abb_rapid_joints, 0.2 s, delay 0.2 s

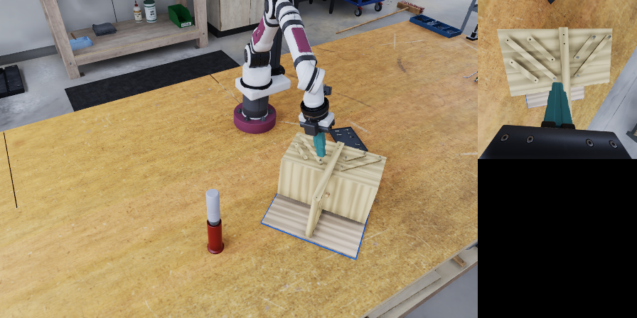R joints 17 33 79 -7 80 19, 459 -78 214, 9 25 -97, 90 40 18, 0. Camera 1007 -669 880, -64 38 -67, 50 86 1
MoveAbsJ [17.5,32.8,79.4,-6.7,80.4,18.6], vmax, fine, tool0;
g_MoveTo 0.0;

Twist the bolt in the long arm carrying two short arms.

MoveAbsJ [9.8,34.9,77.2,-21.9,79.7,19.7], vmax, fine, tool0;
g_MoveTo 0.1;
